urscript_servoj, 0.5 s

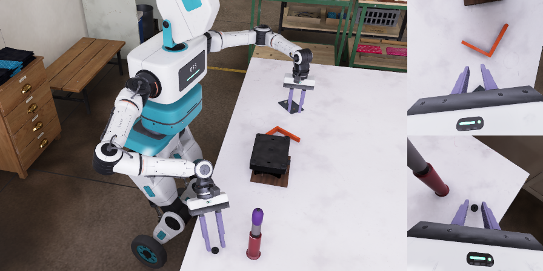R joints 65 73 -85 112 -140 75 -85, 488 -464 794, 41 -40 -82, -71 -71 -1, 38. L joints 84 55 -80 93 -93 94 -36, 492 310 878, 0 -1 -100, -96 -27 0, 34. Torso joints 307. Base. Camera 853 -1211 1883, -38 70 -61, 88 48 0
servoj([1.1312, 1.2785, -1.4789, 1.9495, -2.4409, 1.3037, -1.4877]) # right
rq_move(179) # right
servoj([1.4611, 0.9517, -1.4027, 1.6284, -1.6206, 1.6471, -0.6263]) # left
rq_move(186) # left
set_torso([0.307])
set_base([0.000, 0.000, 0.0000])

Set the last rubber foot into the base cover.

servoj([1.1104, 1.2656, -1.4879, 1.9313, -2.4627, 1.2857, -1.4689]) # right
servoj([1.4611, 0.9521, -1.4027, 1.6293, -1.6210, 1.6466, -0.6259]) # left
set_base([0.000, 0.000, 0.0003])
